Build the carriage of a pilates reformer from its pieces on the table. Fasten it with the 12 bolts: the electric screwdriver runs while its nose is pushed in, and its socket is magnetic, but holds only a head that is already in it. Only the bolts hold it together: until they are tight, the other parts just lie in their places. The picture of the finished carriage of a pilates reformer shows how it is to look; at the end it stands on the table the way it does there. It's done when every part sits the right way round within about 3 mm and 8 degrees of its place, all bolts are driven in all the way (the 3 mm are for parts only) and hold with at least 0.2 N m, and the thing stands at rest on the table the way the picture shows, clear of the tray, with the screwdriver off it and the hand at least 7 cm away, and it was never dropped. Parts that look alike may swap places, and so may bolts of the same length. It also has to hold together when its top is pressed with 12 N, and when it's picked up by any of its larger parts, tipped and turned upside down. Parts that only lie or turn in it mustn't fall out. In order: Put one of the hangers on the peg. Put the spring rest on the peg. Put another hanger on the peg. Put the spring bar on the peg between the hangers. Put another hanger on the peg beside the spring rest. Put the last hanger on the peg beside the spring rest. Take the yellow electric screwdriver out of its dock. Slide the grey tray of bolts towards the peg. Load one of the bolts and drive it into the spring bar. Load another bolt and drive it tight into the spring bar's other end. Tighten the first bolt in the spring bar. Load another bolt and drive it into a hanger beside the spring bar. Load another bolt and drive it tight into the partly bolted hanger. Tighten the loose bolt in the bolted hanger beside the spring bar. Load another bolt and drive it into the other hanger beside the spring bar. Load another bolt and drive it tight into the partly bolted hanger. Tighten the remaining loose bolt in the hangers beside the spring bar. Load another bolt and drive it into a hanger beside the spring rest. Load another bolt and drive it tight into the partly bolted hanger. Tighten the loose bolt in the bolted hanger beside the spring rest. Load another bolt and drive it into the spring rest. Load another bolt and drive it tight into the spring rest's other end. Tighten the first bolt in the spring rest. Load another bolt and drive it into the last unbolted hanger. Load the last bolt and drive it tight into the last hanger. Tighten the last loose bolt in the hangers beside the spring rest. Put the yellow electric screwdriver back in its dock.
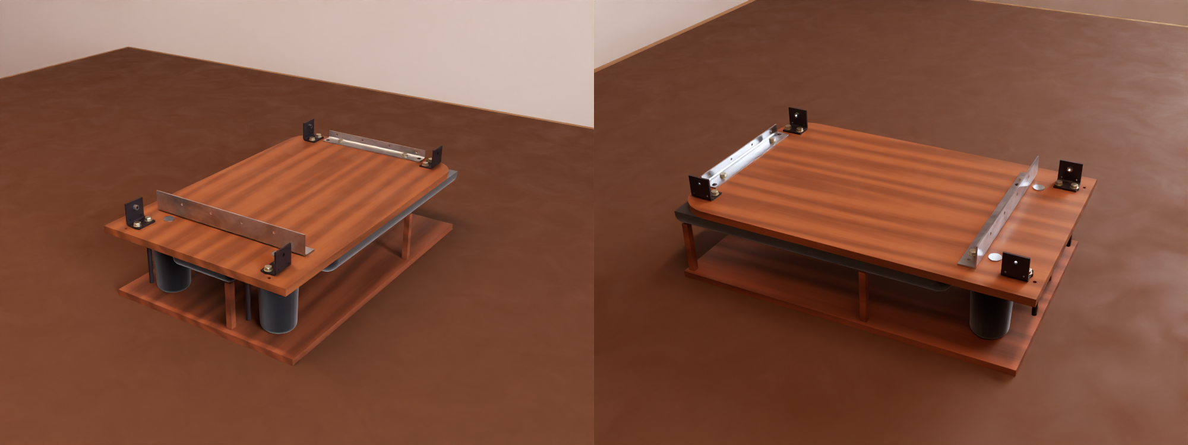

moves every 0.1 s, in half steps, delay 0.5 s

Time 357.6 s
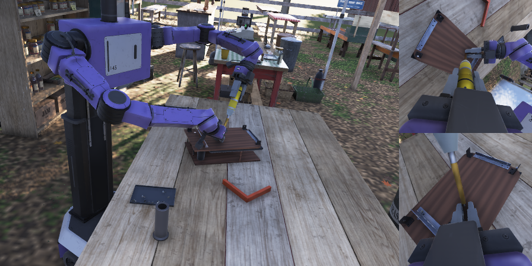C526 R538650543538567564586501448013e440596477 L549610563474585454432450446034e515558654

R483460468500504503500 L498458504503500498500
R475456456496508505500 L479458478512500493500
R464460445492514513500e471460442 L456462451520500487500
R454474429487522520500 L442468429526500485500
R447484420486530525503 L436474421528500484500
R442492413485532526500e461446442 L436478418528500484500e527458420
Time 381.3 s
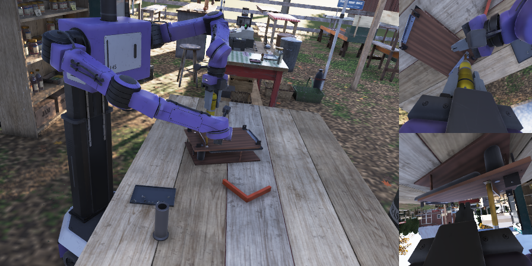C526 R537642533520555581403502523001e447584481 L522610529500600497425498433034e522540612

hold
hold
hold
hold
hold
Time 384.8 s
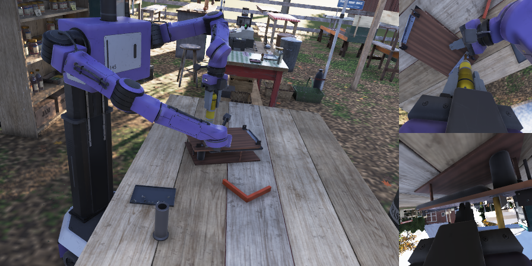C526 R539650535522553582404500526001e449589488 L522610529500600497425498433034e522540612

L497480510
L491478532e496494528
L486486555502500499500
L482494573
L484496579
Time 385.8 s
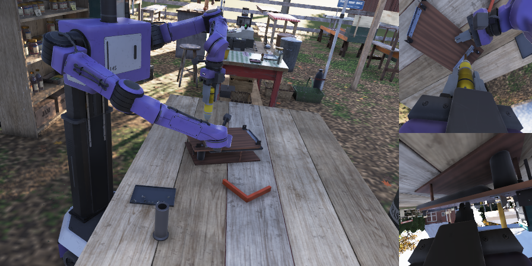C526 R539650535522553582404499526001e449590487 L519606539500600498425499433034e521539621

L484504545
L490508527
L496508511502500499500
L498506501
hold
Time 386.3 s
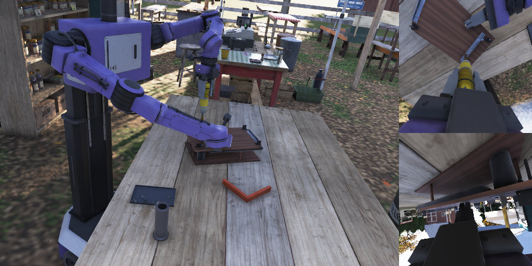C526 R539650535522553582404499526001e449589488 L515607555500600498425499433034e519540637

L500502500
hold
hold
hold
hold
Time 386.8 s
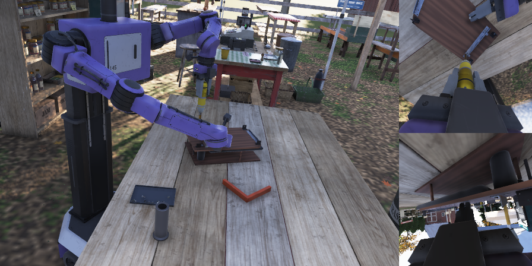C526 R539650535522553582404500526001e449589488 L513608559501600498425500433034e517542642

hold
hold
hold
hold
hold
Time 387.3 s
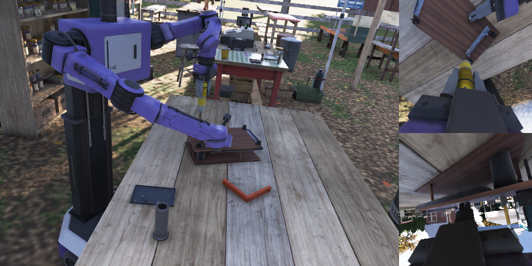C526 R539650535522553582404500526001e449589488 L513608559501600498425499433034e517542642

hold
hold
hold
hold
hold
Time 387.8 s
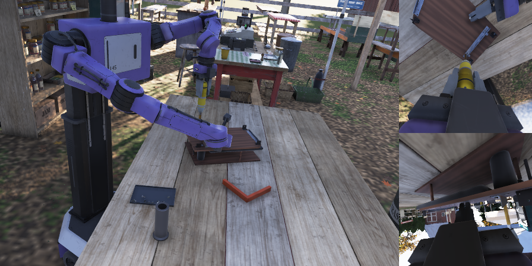C526 R539650535522553582404500526001e449589488 L513608559501600498425499433034e517542642

hold
hold
hold
hold
hold
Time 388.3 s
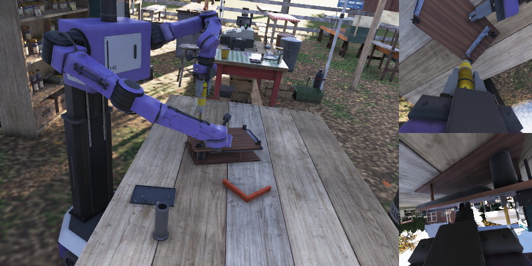C526 R539650535522553582404500526001e449589488 L513608559501600498425499433034e517542642

hold
hold
hold
hold
hold
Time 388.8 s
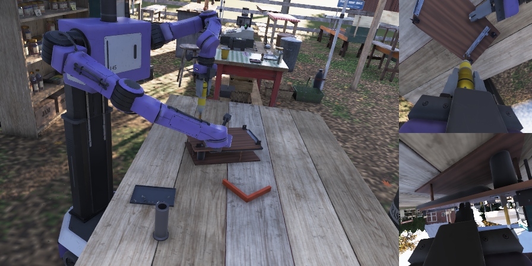C526 R539650535522553582404500526001e449589488 L513608559501600498425499433034e517542642

hold
hold
hold
hold
hold
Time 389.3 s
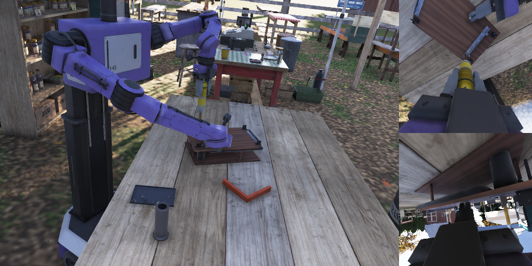C526 R539650535522553582404500526001e449589488 L513608559501600498425499433034e517542642

L499502498
L498502497
L498502494
hold
L499504496
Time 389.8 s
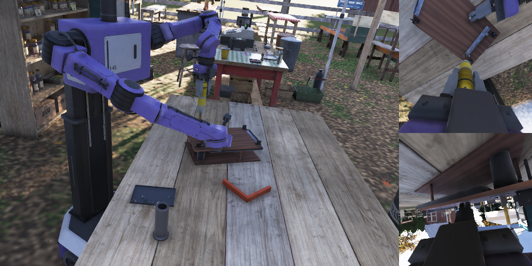C526 R539650535522553582404500526001e449589488 L513608559501600498425499433034e517542642

L500508500
L501512502498500501500
L501514502
L503514500
hold
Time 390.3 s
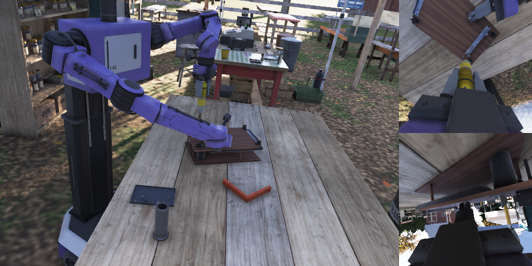C526 R539650535522553582404500526001e449589488 L513608559501600499425500433034e518541641

hold
hold
hold
L500506500
hold
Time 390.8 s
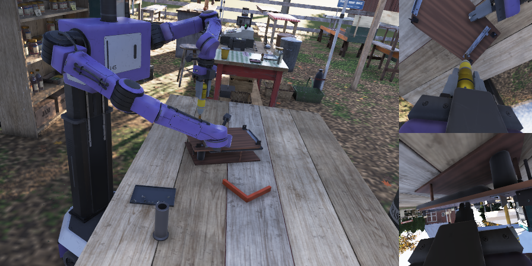C526 R539650535522553582404500526001e449589488 L513610559501600499425500433034e518542642

hold
hold
hold
hold
hold
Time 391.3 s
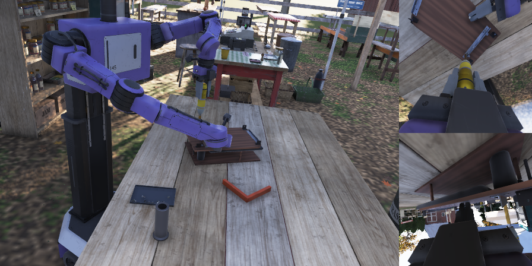C526 R539650535522553582404500526001e449589488 L513610559501600499425500433034e518542642

hold
hold
hold
hold
hold
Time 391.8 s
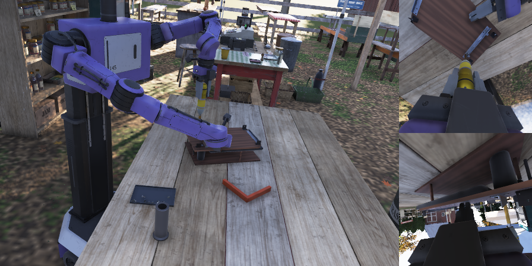C526 R539650535522553582404500526001e449589488 L513610559501600499426500433034e518542642

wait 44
L502504499
L502498499
L502490499e500504503
L500482500
L504472499
L513454498496500501500
L531450492490500503500
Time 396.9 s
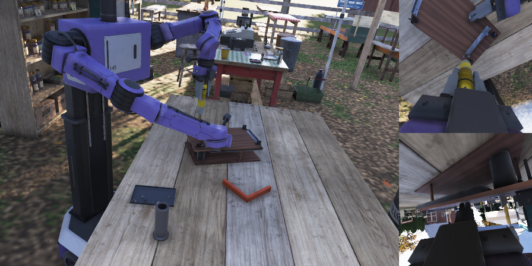C526 R539650535522553582404500526001e449589488 L513610559501600499425500433034e518542642

L562462483481500504500
L588476477473500508500
L605482474469500508500e503536520
L605484474468500507500
L600488473469500506500
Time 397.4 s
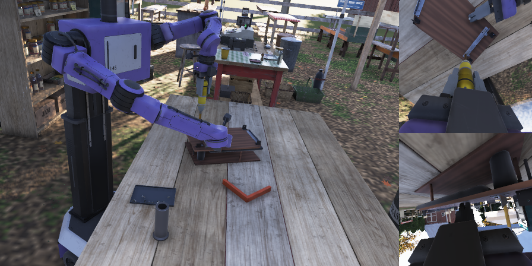C526 R539650535522553582404499526001e449589487 L514605559500600498425499433034e517541642

L582498476474498505500
L550514480482498503500
L521524484
L502524489
L497518492
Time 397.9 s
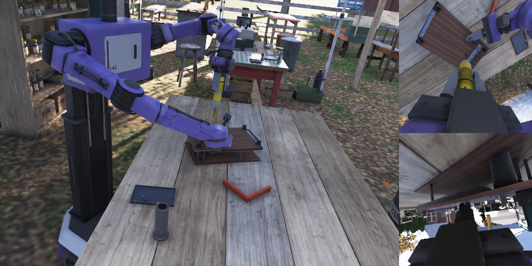C526 R539650535522553582404499526001e449589488 L532599554494598479426482435034e517546646

L496512495
L498510497
hold
hold
hold
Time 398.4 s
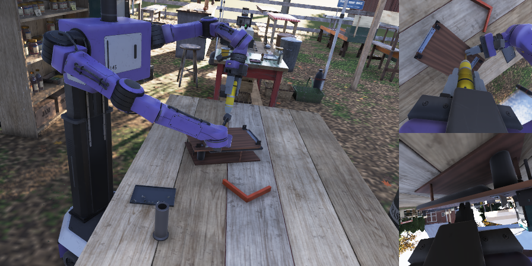C526 R539650535522553582404499526001e449589488 L543602550492594467427472438034e518549646

hold
hold
hold
hold
hold
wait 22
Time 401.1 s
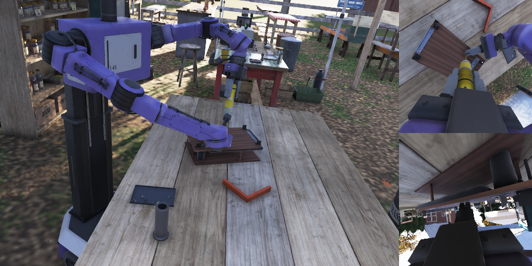C526 R539650535522553582404500526001e449589488 L542604549492594467427472438034e518549645

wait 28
L499504498
L498508497
L498512497
L499514496
L499512496
L499508496
R500498500 L499502498
R500496500 L500498500
L501498502
hold
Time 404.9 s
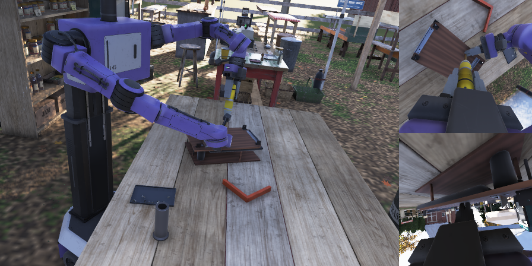C526 R539650535522553582404500527001e449589488 L542605549493594467427472438034e518550645

hold
hold
hold
hold
hold
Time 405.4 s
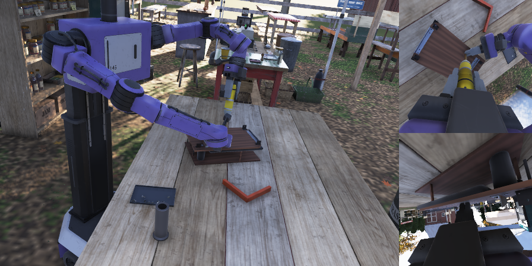C526 R539650535522554582404499526001e449589487 L542605549492594467427472438034e518550645

hold
hold
hold
hold
hold
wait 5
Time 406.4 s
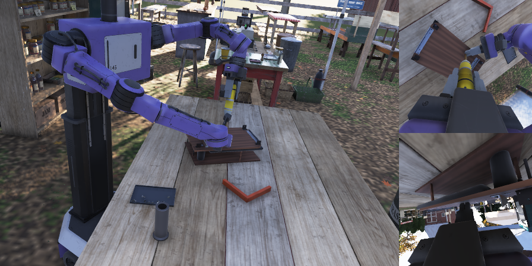C526 R539650535522554582404499526001e449589487 L542605549492594467427472438034e518550645

hold
hold
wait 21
R498498501502500499514
hold
hold
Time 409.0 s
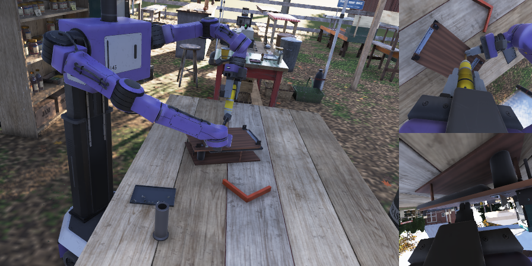C526 R539650535522554582404499526001e449589488 L542605549492594467427472438034e518550645

R499500496 L500490500
R500496490 L501484504
R494484479 L503472508
R490470467 L501462512500502500500
R482462456496500501500 L480458513503506498500e494492509
R476462448494502502503 L451458514511510494500
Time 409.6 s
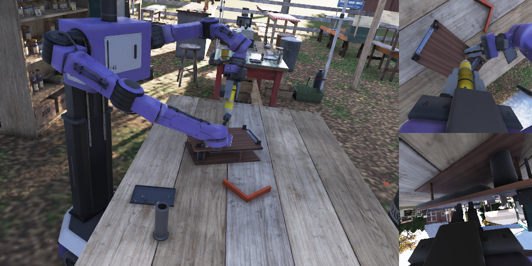C526 R539650535522553582404500526014e449589487 L542605549492594467427472438034e518550645

R458478431488504504500e459468416 L422468519517514492500
R442500413483506508495 L404474522523518490500
R430518400477506510500 L393488520526522491500
R428524397476506511500e441464424 L390496517526522491500
R428528397474506509500 L392510516526522491500
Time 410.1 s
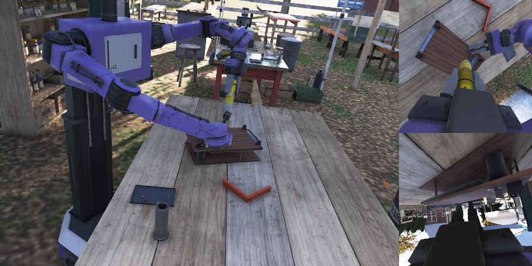C526 R537645529522554581404500527014e447586481 L541599551492595469426474439034e518548646

R426528398474508509500 L395520516524520492500
R426526398476508511500e440464447 L417532512520516493500e507486470
R425524396476508511503 L443540510513510498500
R428524397474506512500 L470542507507506500500
R429524398473506510494e446468465 L486536505
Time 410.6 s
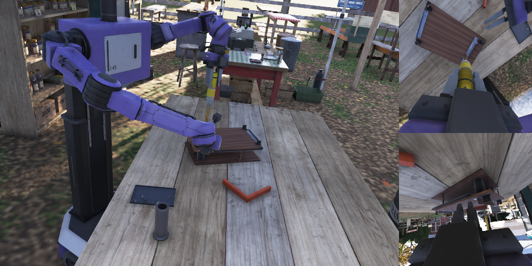C526 R524646509523567571405499531012e436578462 L520596555496599486416490447034e516543646

R427526400474506512500 L495526506
R426528398476506511500 L498518504
R425524396476506511500e450476477
R426524398474508509500
R437530412477506510500
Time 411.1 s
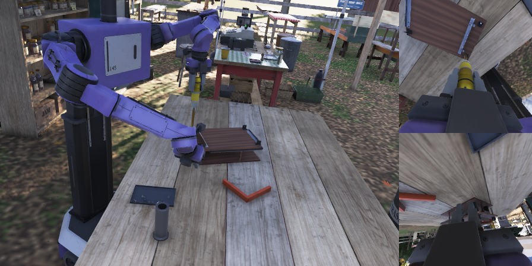C526 R508651486522580555407499538015e423570451 L506604558499600498411499454034e517540641

R452538433483504508500
R473542460489502506500
R488538481e501520502
R498524494 Le504494499
R502510499e501510502
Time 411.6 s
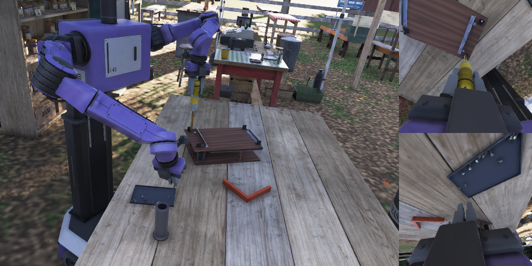C526 R492657464518591538410500543009e411565445 L505607558500600499411499455034e518542641

hold
hold
R500500500
hold
hold
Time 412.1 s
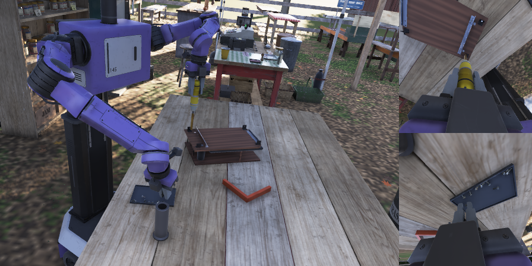C526 R487665457516593532410500544009e409566444 L505607558499600498411499455034e518543641

hold
hold
hold
hold
hold
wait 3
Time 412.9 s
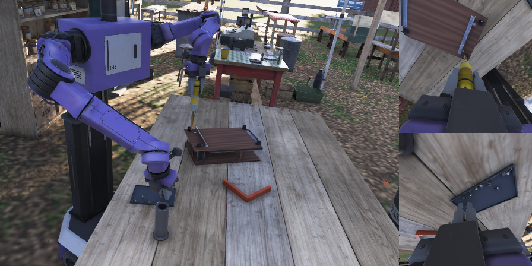C526 R487665457516593532410500544009e409566444 L505607558500600498411499455034e518542641

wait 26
R501500502
R504502509496496501500 L501500504
R508504517494494502500 L502500506
R510508527491490504500
R512508533491488504500 L502502506
R515508536488486504500 L500502503
R514508529490488503500 L498506501
R510512520492492503500 L498508501
R504514512 L498510501
R502510506498498501500
hold
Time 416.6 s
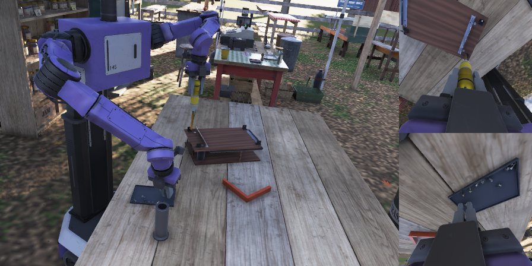C526 R489666461512595529408500540009e413565446 L506607559499600498411498455034e518542642

hold
R500500500
hold
L500502500
hold
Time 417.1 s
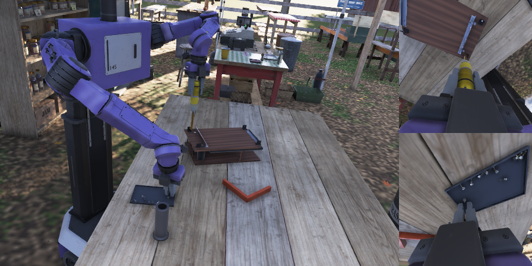C526 R490668465509597524406500534009e418565448 L505608559500600497411499455034e518542642

hold
hold
hold
L500498500
L500496500
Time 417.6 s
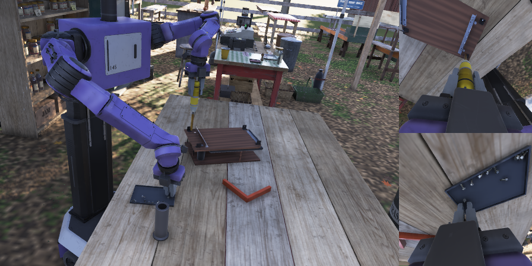C526 R491669465509597524406500534009e419565448 L505608559500600499411499455034e518542641

L500492500
L502490499
L500490497
L502494496
hold
L502500499
L498502501
